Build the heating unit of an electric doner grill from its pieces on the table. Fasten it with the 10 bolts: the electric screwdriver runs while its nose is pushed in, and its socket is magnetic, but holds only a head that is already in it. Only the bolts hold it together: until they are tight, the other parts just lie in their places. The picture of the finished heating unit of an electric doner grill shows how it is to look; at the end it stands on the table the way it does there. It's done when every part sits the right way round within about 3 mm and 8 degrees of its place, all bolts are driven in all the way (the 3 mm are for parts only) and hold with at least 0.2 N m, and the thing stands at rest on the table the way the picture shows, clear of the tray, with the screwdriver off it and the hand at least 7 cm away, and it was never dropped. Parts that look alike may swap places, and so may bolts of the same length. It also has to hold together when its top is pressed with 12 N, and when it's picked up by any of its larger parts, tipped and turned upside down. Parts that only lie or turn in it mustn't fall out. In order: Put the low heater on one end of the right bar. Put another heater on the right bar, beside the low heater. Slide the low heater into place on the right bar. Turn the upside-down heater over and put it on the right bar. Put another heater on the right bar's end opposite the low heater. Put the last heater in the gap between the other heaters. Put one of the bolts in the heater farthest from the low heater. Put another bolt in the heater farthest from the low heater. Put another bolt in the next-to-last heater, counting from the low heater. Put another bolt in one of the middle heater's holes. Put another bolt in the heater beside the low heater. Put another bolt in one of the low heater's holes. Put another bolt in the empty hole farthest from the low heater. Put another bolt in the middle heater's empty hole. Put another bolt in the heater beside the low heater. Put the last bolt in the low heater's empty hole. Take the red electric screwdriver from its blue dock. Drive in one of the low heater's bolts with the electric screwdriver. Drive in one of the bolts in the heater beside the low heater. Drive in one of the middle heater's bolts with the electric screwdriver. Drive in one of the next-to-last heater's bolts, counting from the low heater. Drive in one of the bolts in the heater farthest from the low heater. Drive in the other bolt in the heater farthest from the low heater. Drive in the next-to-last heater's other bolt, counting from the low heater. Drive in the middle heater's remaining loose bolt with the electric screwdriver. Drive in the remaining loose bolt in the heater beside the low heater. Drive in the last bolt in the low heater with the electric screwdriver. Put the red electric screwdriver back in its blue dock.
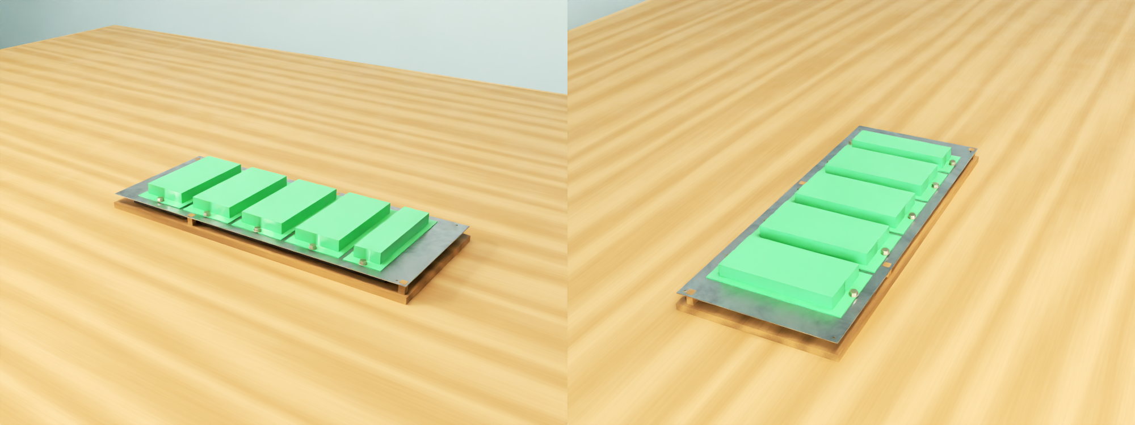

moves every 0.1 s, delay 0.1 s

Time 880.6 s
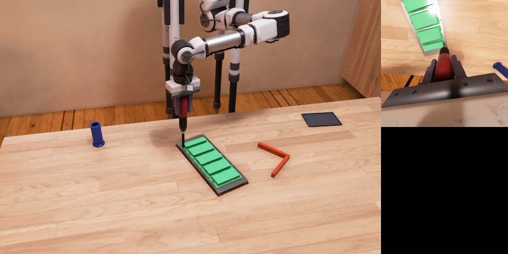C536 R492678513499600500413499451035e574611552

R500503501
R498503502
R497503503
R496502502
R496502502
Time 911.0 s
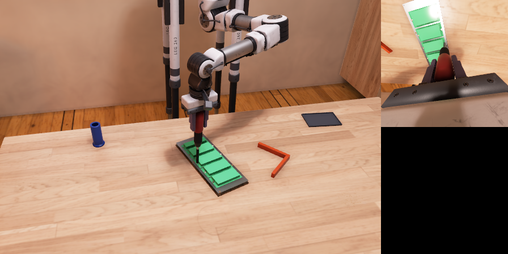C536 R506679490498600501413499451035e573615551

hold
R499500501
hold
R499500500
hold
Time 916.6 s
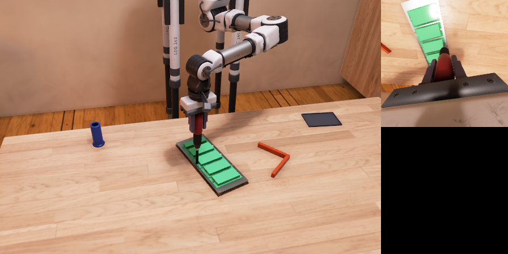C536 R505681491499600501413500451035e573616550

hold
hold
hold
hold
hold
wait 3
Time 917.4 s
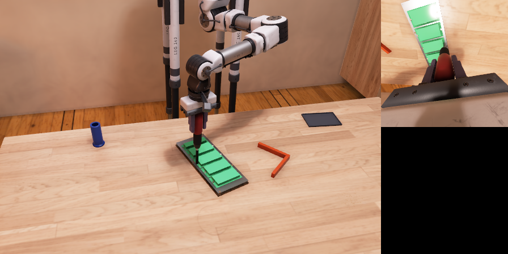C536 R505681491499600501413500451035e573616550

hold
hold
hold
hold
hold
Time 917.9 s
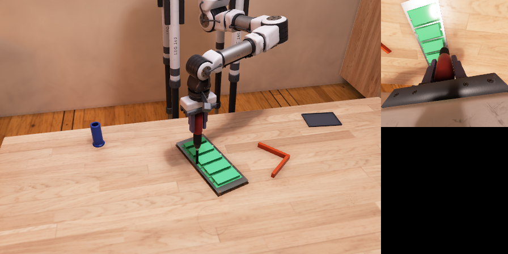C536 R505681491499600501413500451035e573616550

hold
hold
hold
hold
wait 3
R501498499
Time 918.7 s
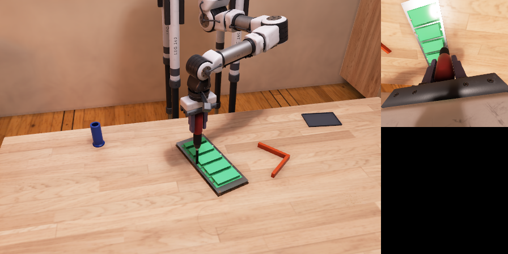C536 R505681491499600501413500451035e573616550

R501492499
R502486497
R504478493
R510482482
R517491470
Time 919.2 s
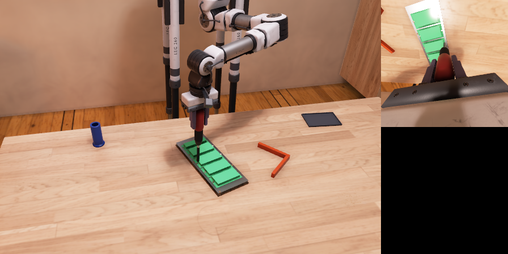C536 R507674487499600501413500451035e572613550

R518497468500500499500
R514498475
R507497487
R503498495
hold
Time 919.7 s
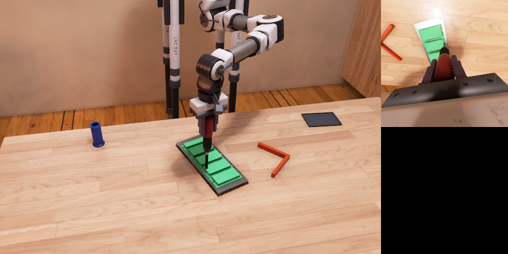C536 R513673477500600501413500451035e568614548

hold
hold
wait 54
R498502502
R496506504
R496508504
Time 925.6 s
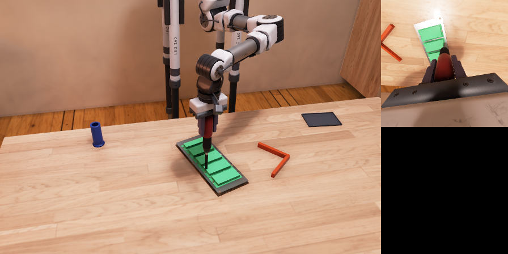C536 R512675478500600501413500451035e568615548

R498508502
R500507500
R500505500
R500503500
R500501501
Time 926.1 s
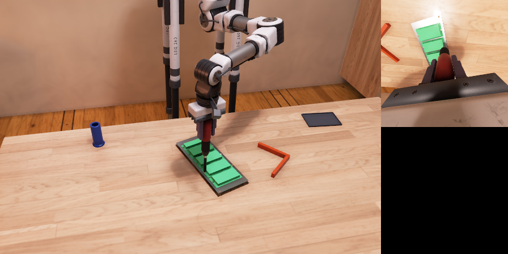C536 R511678478500600501413500451035e568616548

R500501501
R500500500
R501500499
hold
hold
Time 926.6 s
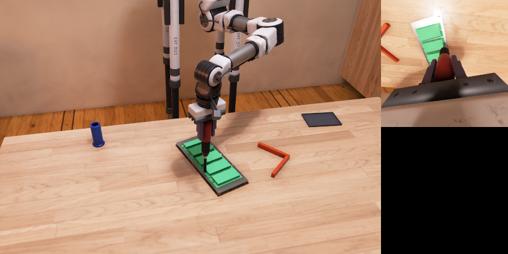C536 R512679478500600501413500451035e568617548

R500500501
hold
R499500501
hold
R500501500
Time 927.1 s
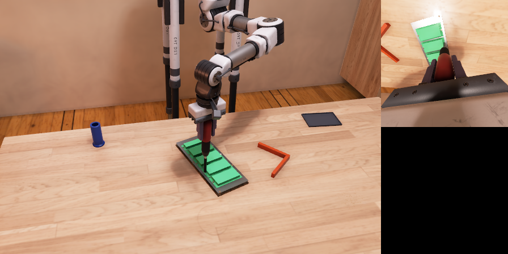C536 R512679478500600501413501451035e569616548

hold
R500502500
R500503500
R500502500
R500503500
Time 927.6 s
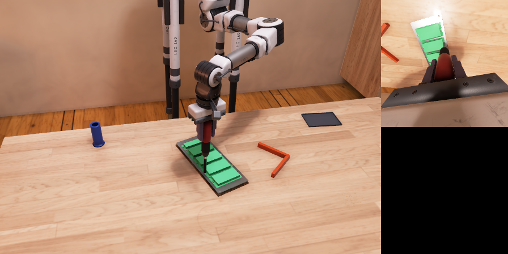C536 R512679478500600501413500451035e569617548

R500504500
R500504500
R500504500
hold
hold
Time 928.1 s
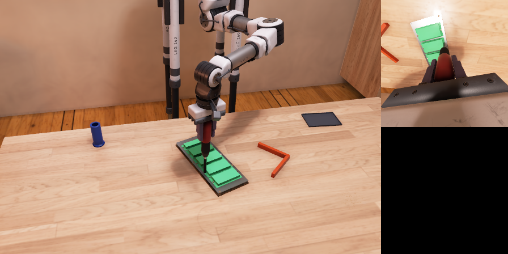C536 R512680478500600501413500451035e569617548

hold
hold
hold
hold
hold
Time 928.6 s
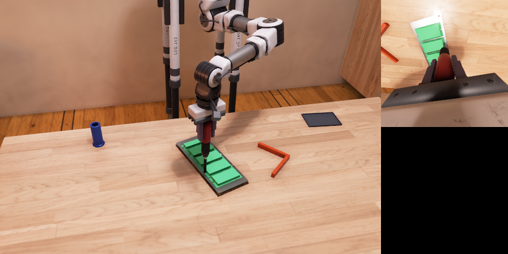C536 R512680478500600501413500451035e569617548

hold
R500503500
R500504500
hold
R500505499
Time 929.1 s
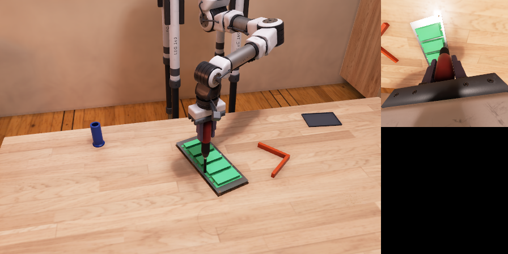C536 R512680478500600501413500451035e569617548

hold
hold
hold
hold
hold
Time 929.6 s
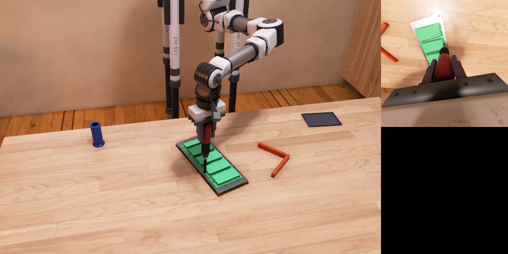C536 R512681478500600501413500451035e569618548

hold
hold
hold
hold
hold
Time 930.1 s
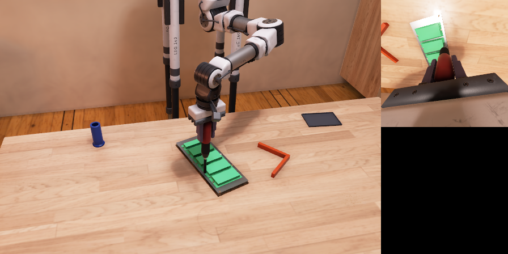C536 R512681478500600501413501451035e569618548

hold
hold
hold
hold
hold
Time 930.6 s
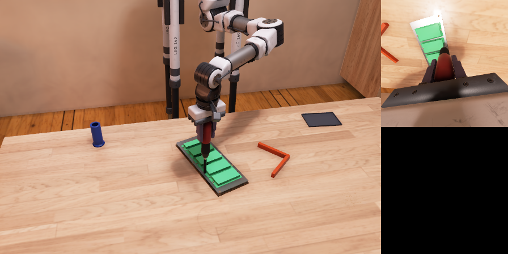C536 R512681478500600501413500451035e569618548

hold
hold
hold
hold
hold
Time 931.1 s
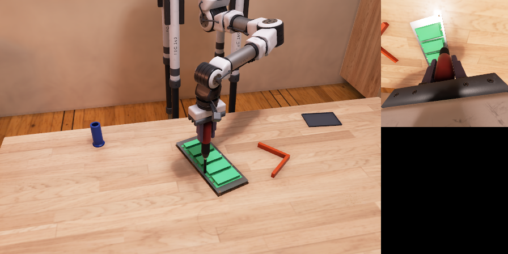C536 R512681478500600501413500451035e569618548

hold
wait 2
R500502500
R500498500
R500493500
R499488500
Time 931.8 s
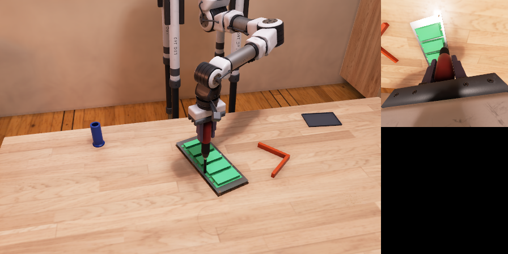C536 R512680478500600501413500451035e569617548

R501482498
R506482489
R512487478
R516493471500500501500
R517496472
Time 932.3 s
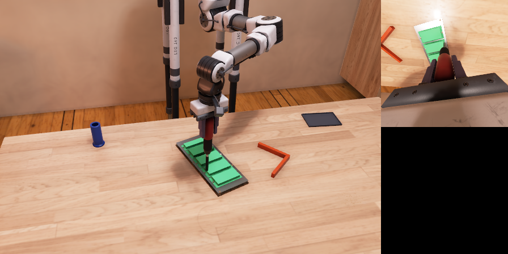C536 R514674472500600501413500451035e565615546

R513498478
R509498485
R504499493
hold
R500499500
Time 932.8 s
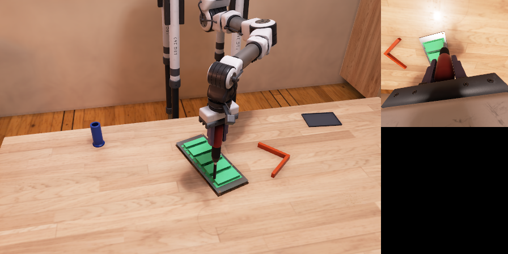C536 R519673464499600501413500451035e562616544

hold
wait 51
R499502502
R497507506
R496509506
R498508503
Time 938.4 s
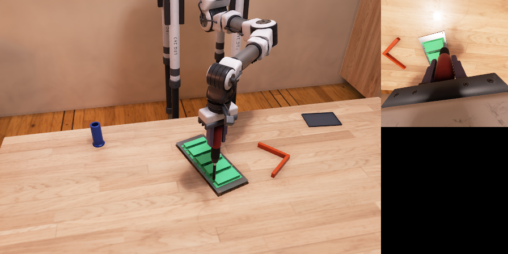C536 R519676466499600501413500451035e563617544

R499506501
R500504501
R500502501
R501501501
R501501501
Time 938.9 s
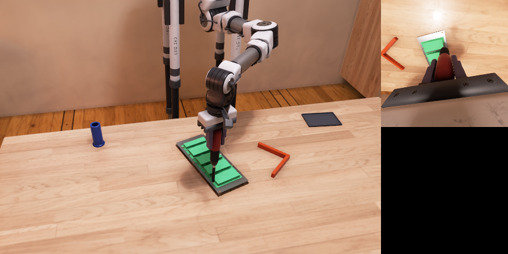C536 R519678466499600501413500451035e563619545

hold
R501500500
hold
R500500500
R499500501
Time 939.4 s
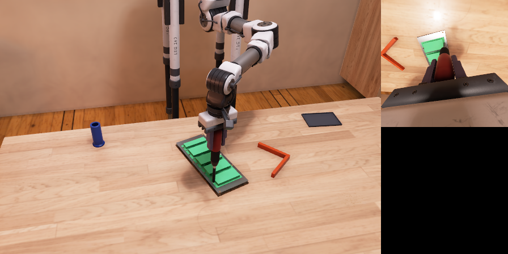C536 R519679466499600501413500451035e564619545

hold
hold
R500499500
R500499499
R501500499
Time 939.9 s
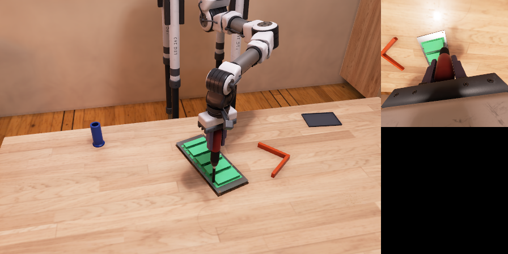C536 R519679466499600501413500451035e564619545

R501501500
R501502501
R501503500
R500505500
R500505500
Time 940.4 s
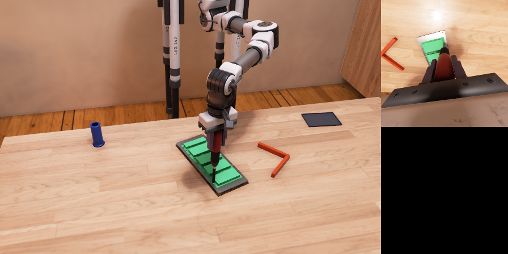C536 R519680466498600501413499451035e564619545

R500505500
R500505500
hold
hold
hold
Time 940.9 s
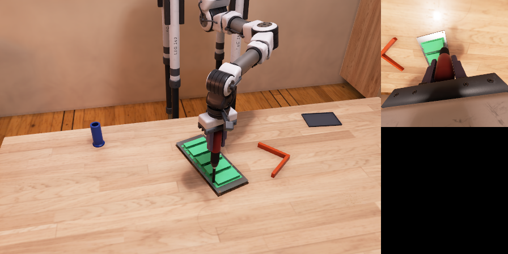C536 R519680466499600501413499451035e564620545

hold
hold
hold
hold
hold
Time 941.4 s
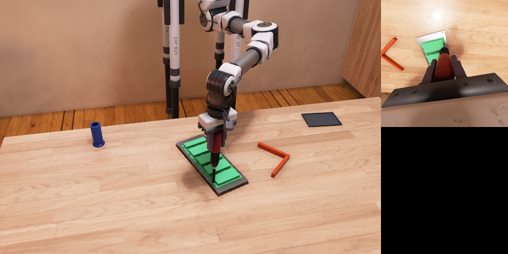C536 R519680466499600501413499451035e564620545

R500505500
R500506500
hold
hold
R501505499
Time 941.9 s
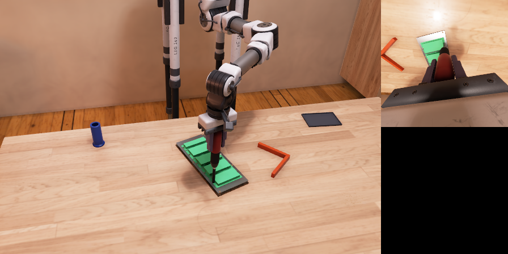C536 R519681466499600501413499451035e564620544

hold
hold
R500505500
hold
hold
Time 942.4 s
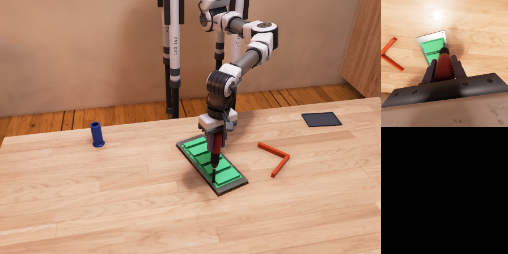C536 R519681466499600501413499451035e563620544

hold
hold
hold
hold
hold
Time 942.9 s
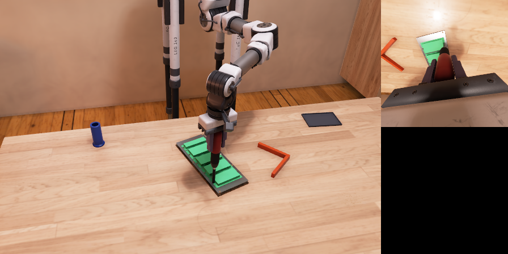C536 R519681466499600501413499451035e563620544

hold
hold
hold
hold
hold
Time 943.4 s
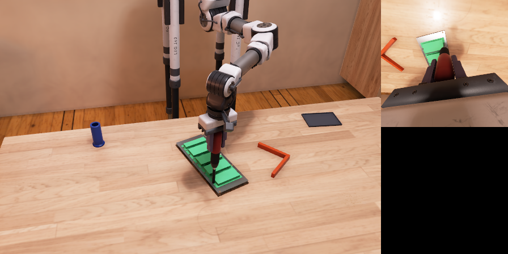C536 R519681466499600501413499451035e563620544

hold
hold
hold
hold
hold
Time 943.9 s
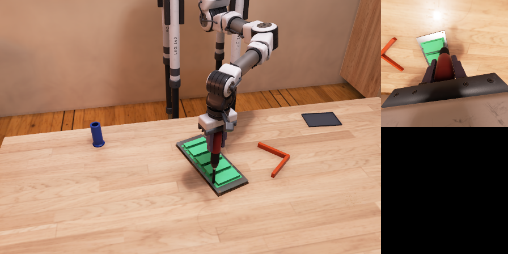C536 R519681466499600501413499451035e563620544

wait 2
R500501500
R500495500
R501488501
R503481502
R515479508
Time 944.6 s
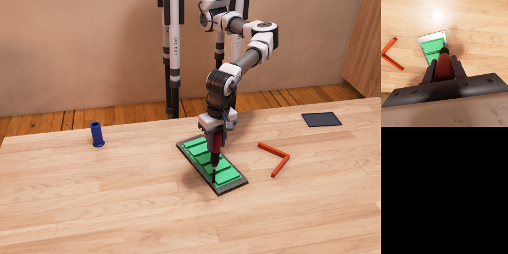C536 R519678466499600501413499451035e564618545

R532487516
R545495521
R547497522
R538497518
R527498514
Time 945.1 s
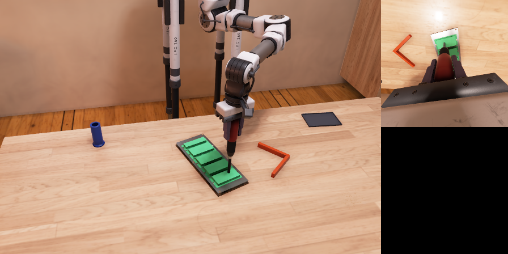C536 R537674475499600501413499451035e580615556

R515499508500501499500
R507499503
hold
R500499500
hold
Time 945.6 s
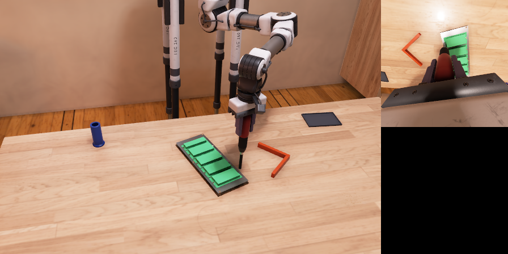C536 R542674477500600501413500452035e583615558

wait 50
R500500501
R498503504
R496507507
R497508505
R499507502
